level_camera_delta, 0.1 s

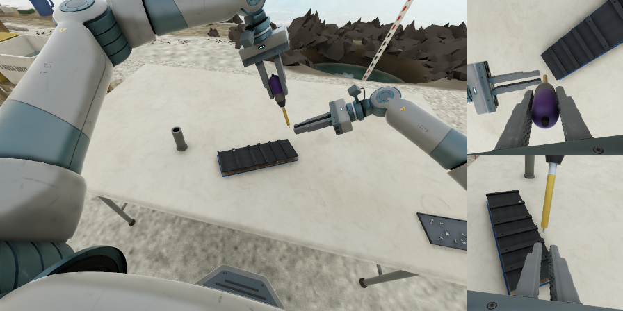R 242 458 511, -80 57 18, 23 1 97, 12. L 144 315 527, 43 90 -10, -87 44 21, 33. Base. Head 14 50. Camera 1336, 0 77 64, 100 0 0

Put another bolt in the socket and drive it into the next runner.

R533484486500499497503 L461498467503500514467 B500500500 E499500
